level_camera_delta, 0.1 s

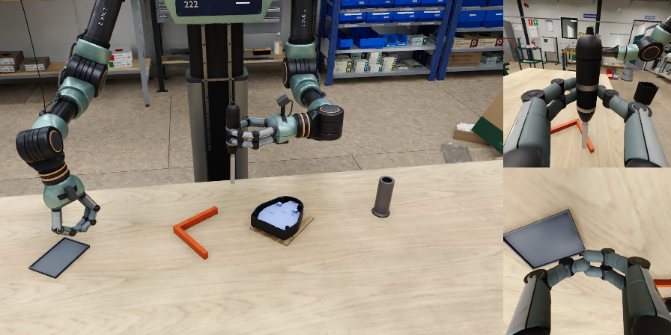R -399 675 814, 20 98 -3, 60 -10 79, 0, tips 0 -5 129, 12 4 130, -12 3 130. L -39 468 921, -98 1 -22, -22 -1 98, 24, tips 0 21 145, 12 -21 145, -12 -20 146. Base. Camera 720, 0 52 85, 100 0 0

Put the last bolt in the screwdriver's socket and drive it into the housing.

R523495508502527485500t500505497i500496498m500498498 L498499499500500502485t500472487i500521492m500524490 B500500500
